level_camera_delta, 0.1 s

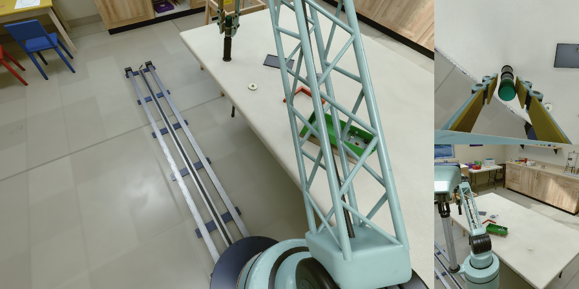R 52 504 991, 0 100 0, 88 0 -47, 48. Base. Head 2 57. Camera 664, 0 84 55, 100 0 0

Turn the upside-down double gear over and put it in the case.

R501494500 B500500500
